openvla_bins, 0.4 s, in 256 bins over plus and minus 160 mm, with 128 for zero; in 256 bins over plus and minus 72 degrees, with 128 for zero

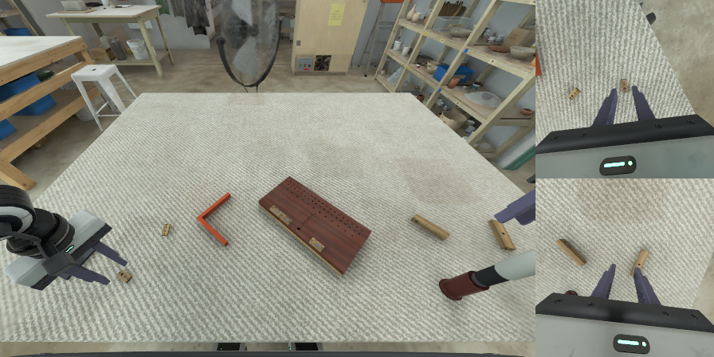R 649 105 503, -1 67 74, 100 8 -5, 43. L -374 219 455, 0 67 74, -45 67 -60, 35. Base. Head 0 48. Camera 539, 0 -67 -74

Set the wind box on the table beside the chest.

157 146 144 128 142 143 85 128 128 128 128 128 128 70 128 128 128 128 128
